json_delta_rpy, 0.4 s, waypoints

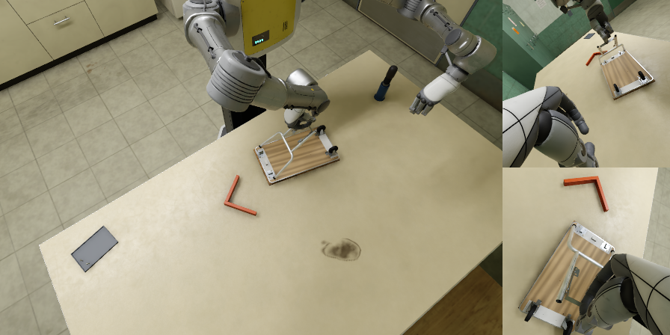R 410 -28 957, 16 65 -75, -31 -69 -66, 0, tips 19 45 122, 20 55 123, 7 49 68, -11 47 60. L 607 301 998, 0 0 -100, 0 100 0, 5, tips 17 -36 122, 19 -67 124, 7 -47 80, -11 -44 71. Base. Camera 880 -543 1894, -42 23 -88, 56 83 -5

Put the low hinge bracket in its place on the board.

{"right": {"position": {"x": 0.3, "y": -1.0, "z": -2.5}, "rotation": {"roll": -0.1, "pitch": 0.0, "yaw": 0.0}, "thumb": {"thumb_x": -1.0, "thumb_y": 20.0, "thumb_z": -10.1}, "index": {"index_x": 4.0, "index_y": -18.0, "index_z": -13.0}, "middle": {"middle_x": 0.0, "middle_y": -0.4, "middle_z": 0.0}, "ring": {"ring_x": 0.0, "ring_y": 0.1, "ring_z": 0.0}}, "left": {"position": {"x": 0.0, "y": 0.1, "z": 0.0}, "thumb": {"thumb_x": 0.2, "thumb_y": 0.0, "thumb_z": 0.1}, "index": {"index_x": 0.0, "index_y": 0.2, "index_z": -0.1}, "middle": {"middle_x": 0.0, "middle_y": 0.0, "middle_z": 0.1}, "ring": {"ring_x": -0.5, "ring_y": -0.3, "ring_z": -0.8}}}
